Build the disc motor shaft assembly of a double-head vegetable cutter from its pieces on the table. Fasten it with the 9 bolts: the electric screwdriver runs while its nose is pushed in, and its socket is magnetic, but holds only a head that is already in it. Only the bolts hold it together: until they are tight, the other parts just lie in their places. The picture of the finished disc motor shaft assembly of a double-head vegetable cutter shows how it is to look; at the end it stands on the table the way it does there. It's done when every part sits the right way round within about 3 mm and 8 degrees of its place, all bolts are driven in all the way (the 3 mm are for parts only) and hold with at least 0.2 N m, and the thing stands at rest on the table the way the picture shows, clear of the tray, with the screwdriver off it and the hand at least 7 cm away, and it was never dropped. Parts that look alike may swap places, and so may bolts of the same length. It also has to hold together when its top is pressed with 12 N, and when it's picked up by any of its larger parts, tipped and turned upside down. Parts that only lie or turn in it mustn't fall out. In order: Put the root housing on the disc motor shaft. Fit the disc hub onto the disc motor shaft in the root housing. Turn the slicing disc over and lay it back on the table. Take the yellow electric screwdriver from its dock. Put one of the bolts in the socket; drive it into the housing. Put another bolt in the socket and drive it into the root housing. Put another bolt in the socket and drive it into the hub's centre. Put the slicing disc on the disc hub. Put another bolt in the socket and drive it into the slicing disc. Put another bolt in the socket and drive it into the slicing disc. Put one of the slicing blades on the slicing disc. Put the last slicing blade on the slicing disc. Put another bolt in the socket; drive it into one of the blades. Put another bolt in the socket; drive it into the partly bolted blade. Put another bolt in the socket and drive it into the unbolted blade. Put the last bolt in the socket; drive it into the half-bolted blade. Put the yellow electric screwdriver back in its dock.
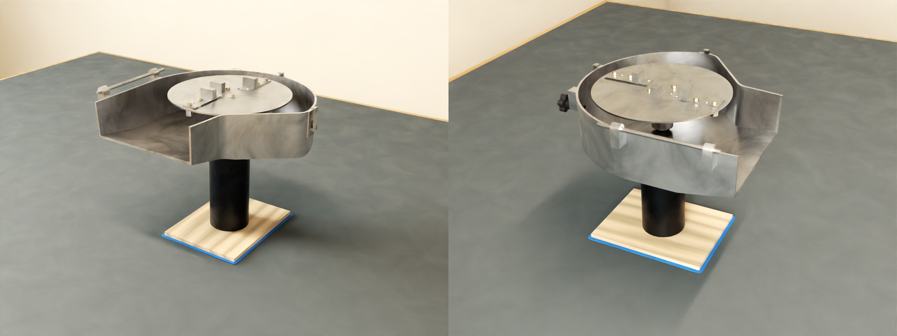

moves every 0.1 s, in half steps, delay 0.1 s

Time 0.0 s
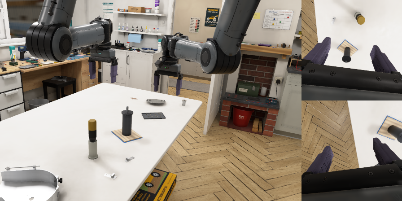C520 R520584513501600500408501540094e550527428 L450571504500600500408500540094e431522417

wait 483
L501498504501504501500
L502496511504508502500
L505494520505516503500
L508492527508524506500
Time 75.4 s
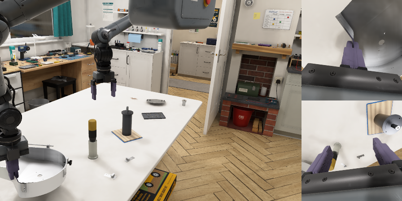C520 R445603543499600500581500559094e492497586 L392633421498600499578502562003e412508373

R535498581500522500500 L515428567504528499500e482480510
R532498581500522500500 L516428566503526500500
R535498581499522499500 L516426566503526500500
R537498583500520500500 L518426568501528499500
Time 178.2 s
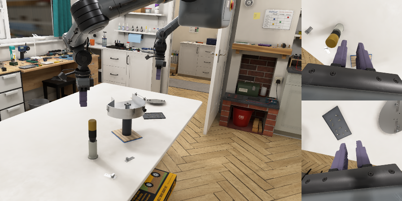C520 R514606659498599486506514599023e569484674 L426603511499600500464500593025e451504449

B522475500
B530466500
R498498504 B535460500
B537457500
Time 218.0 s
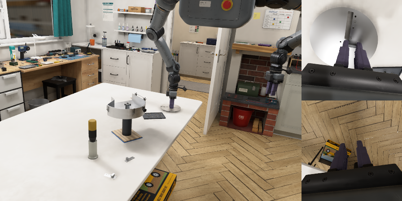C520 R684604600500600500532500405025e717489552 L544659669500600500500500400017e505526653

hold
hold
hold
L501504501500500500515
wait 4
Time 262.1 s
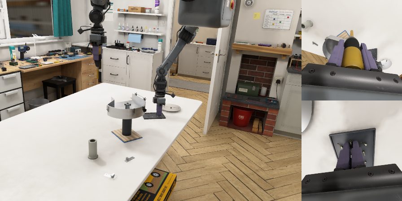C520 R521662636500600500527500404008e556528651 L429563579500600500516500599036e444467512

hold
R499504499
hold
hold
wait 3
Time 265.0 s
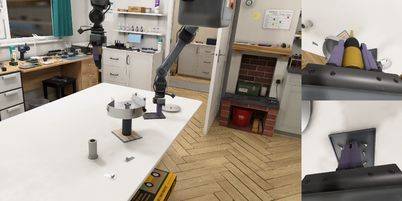C520 R521662636500600501526500403002e556528651 L429563579500600500516500599036e444467512

R499502501500500500497
R499506501
R500498500
hold
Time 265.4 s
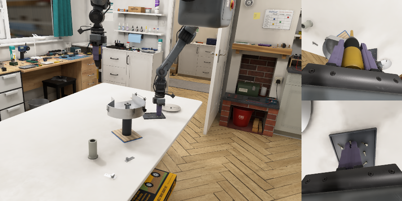C520 R521663636500600500526500403002e556528650 L429562579500600501516499599036e444467512

R500500500
hold
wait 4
R500504500
R500508500
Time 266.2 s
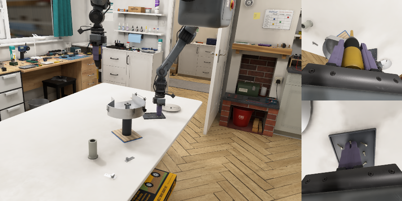C520 R521663636500600501526500403002e556528651 L429563579500600500516500599036e444467512

R500510500
hold
hold
hold
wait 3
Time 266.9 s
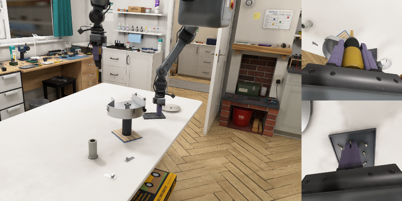C520 R521663636500600500526500403002e556528650 L429563579500600501516499599036e444467512

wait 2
R500506500500500500497
R500498500
R497486500500498500500
R492466497499492501500
R485452492495480507500
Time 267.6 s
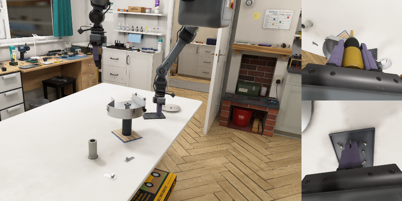C520 R521660636500600500527500404002e557527652 L429563579500600500516500599036e444467512

R477446486491466511500
R467444481488452513500
R457444476486440520500e498456531
R452444473486434526500
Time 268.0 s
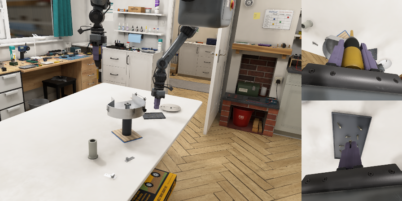C520 R515648633492599492555497417002e559519659 L429563579500600500516499599036e444467512

R453444472487432528500
R452444470490432531500
R449444470492432534500
R449444470495432537500
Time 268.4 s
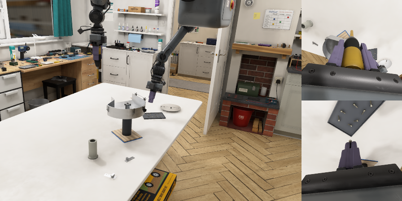C520 R503636627479595475589508456002e559511664 L429563579500600500516500599036e444467512

R448442472498434540500
R451442472499438541500e494472511
R452444470499440544500
R451444472503440548500
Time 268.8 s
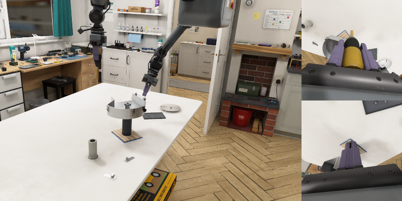C520 R492623620467586460593537503002e558504667 L429562579500600500516500599036e444467512

R451442472504442550500
R449442470506446551500
R448448469508448554500
R447456467511450557500e476496497
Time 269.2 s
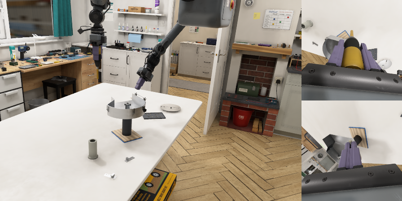C520 R480610613457573447563567540002e557501668 L429563579500600500516500599036e444467512

R442464468512454559500
R438472467514456560500
R435482464515458562500
R433488461516462563500
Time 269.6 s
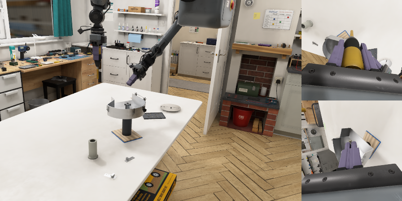C520 R466602606448557436509578562002e550502666 L429563579500600500516500599036e444467512

R433490461518466565500
R431490462519470566500
R433492464519474566500
R433492464520476568500
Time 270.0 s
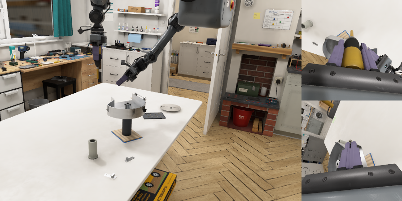C520 R451599597442538428456560567002e541510658 L429563579500600500516500599036e444467512

R434490462522480569500
R437490463519484566500
R438494461515488556500
R446498460513492542500
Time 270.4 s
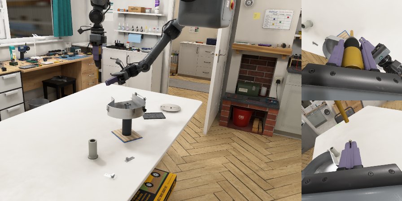C520 R437597588439519423425518564002e532522644 L429563579500600500516500599036e444467512

R455500462508496527500e472534423
R466500471505500514500
R478502479503500506500
R487504488
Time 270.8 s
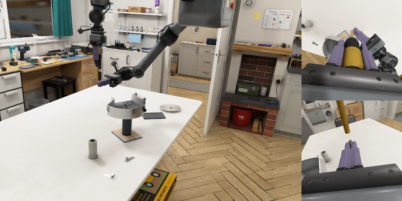C520 R428597580438512422422500562002e525530628 L429563579500600500516500599036e444467512

R495502494
hold
hold
hold
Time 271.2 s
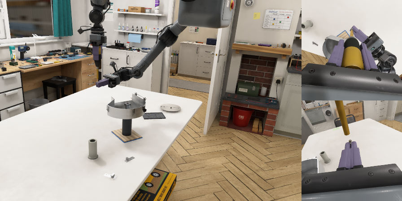C520 R427597579438512422422500562002e525531625 L429563579500600500516500599036e444467512

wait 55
L499502501
L497508500
L497514500
L497514500
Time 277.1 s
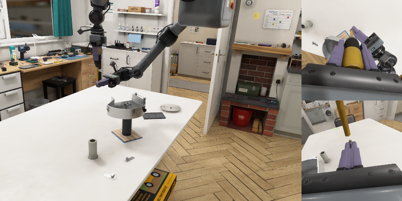C520 R427597579439512422422500562002e524531625 L429564579500600500517500599036e444468512

L499512501
L499508501
L500506500
L500508500
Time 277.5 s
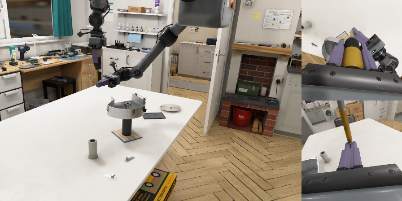C520 R427597579439512422421500562002e524531625 L428567579500600500516500599036e444469513

L500510500
L499510501
L500508500
hold
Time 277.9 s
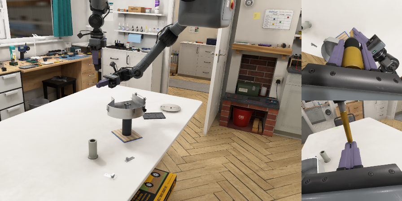C520 R427598579439513422422500562002e524531625 L428568579500600500516500599036e445470514

hold
hold
L500502500
L500498500
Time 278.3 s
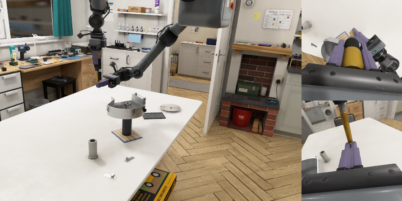C520 R427598579438513422422500562001e524531625 L428568579500600500516500599036e445470514

L500496500
R500496500499500501500
hold
hold
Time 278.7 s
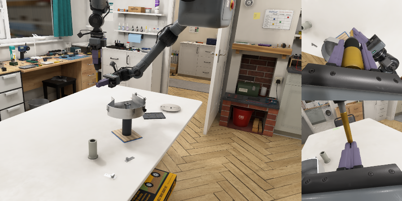C520 R427597579438513422422500562001e524531625 L428567579500600500516500599036e445470513

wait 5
R500500500499500501514
R500500500499500501511
R500498500500500500500
L500500500
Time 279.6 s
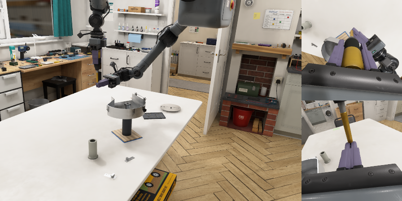C520 R427597579438512422422500562007e525531624 L428568579500600500516500599036e445470513

hold
hold
hold
hold
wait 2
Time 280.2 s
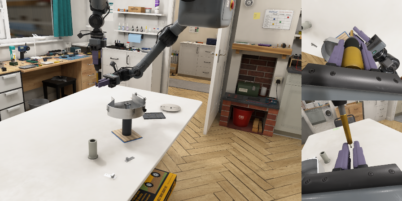C520 R427597579438512422422500562013e525531625 L428568579500600500516500599036e445470513

hold
hold
hold
hold
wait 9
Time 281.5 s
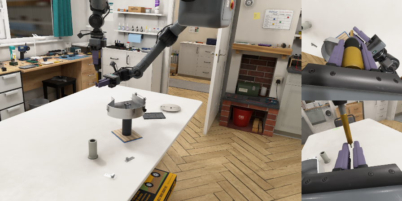C520 R427597579438512422422500562013e525531625 L428568579500600500516500599036e445470513

hold
hold
hold
hold
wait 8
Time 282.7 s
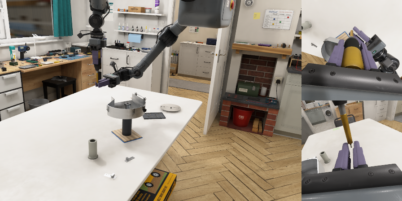C520 R427597579438512422422500562013e525531625 L428568579500600500516500599036e445470513

hold
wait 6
R503500503
R508498509
R515498519500500497500 L500494500
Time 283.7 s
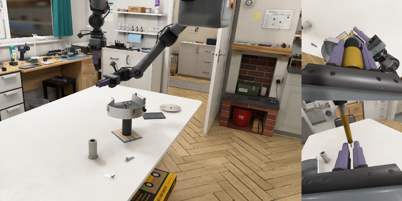C520 R428597580438512422422500562013e525531625 L428568579500600500516500599036e445470513

R524498530500502494497 L500486500
R539498538498502486506 L509482498
R551500545496504471500 L521484497
R564506550497508457500 L536490492
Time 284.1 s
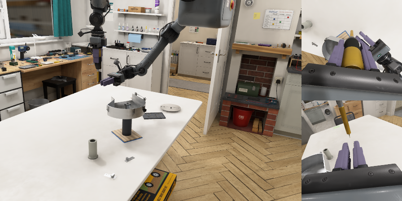C520 R435597586438517423423508563013e528526635 L430566579500600500516500599036e444469512

R572512551496514445500 L550496487
R579514553496518436500 L568506482
R584514551495522435500e550430571 L578516479
R585516553497526433500 L582522478
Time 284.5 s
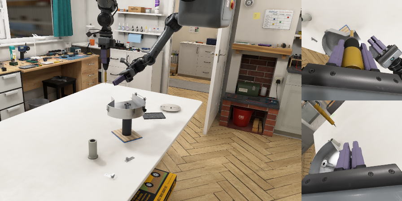C520 R451599598442541430442540571009e535510655 L443566576500600501516499599036e442469508

R584520551498530435500e554452545 L585526478
R578526551501534438500 L583526479
R575538548502536439500 L580526479e503518506
R567552545503540444500 L571528480499500499500
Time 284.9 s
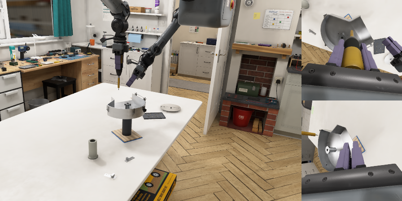C520 R469605610452567443487559580009e548500666 L461572571500600501516499599036e442473506

R561566542504544445500 L559530485
R559574539509548447500 L543536488
R556574538511550450500 L526540493
R556574538512552454500 L511544498
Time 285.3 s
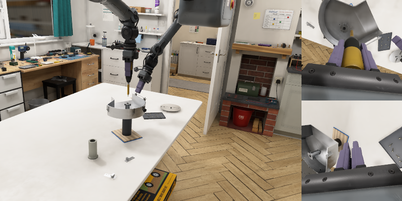C520 R483620620467586461539550577009e550500666 L473580568501600500516500599036e443479508

R557574540516554458500 L504546499
R559576539519556461500 L500540500
R556574538520558463500 L500534500
R550570535520554469500 L499526501
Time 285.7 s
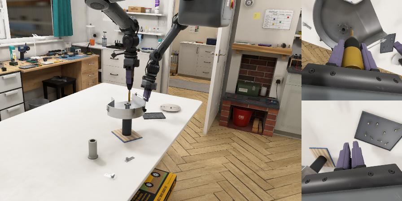C520 R497637629484597483580523556009e548507662 L474590568501600500516500599036e445486509

R542568529520544477500 L499516501
R533560522517532483500 L500508500
R519546515511522488500
R508532509506512495500
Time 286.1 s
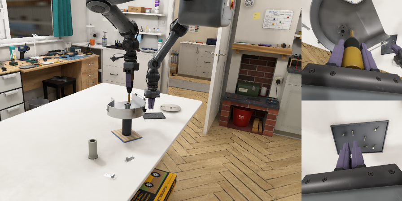C520 R506651635498600498595502530009e544518654 L474594567501600500516500599036e445488510

R503522503
R500512500
hold
hold
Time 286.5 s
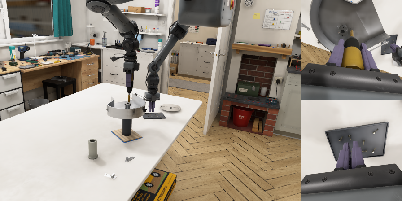C520 R507656636500600500596500526009e543522650 L474594567501600500516500599036e445489510

hold
hold
hold
hold
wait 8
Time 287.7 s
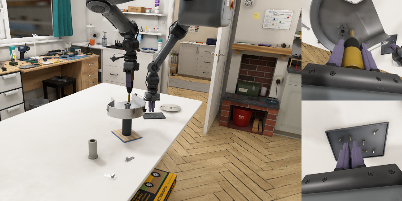C520 R507656636500600500596500527009e543522651 L474594568501600500516500599036e445489510

hold
hold
hold
hold
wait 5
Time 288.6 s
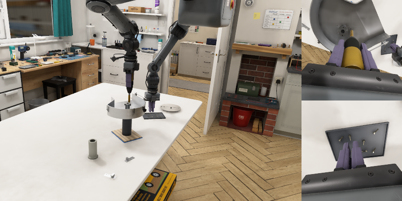C520 R507656636500600500596500527009e543522651 L474594568501600500516500599036e445489510

hold
hold
hold
hold
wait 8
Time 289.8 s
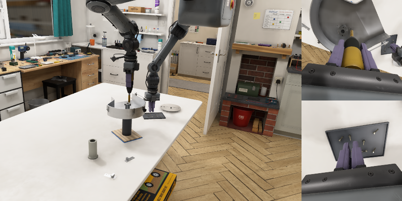C520 R507656636500600500596500527009e543522651 L474594568501600500516500599036e445489510

hold
hold
hold
hold
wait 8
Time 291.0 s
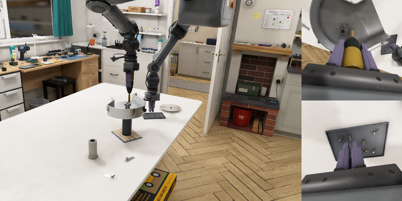C520 R507656636500600500596500527009e543522651 L474594568501600500516500599036e445489510

hold
hold
hold
hold
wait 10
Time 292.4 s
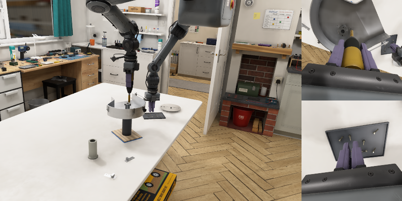C520 R507656636500600500596500527009e543522651 L474594568501600500516500599036e445489510

hold
hold
hold
hold
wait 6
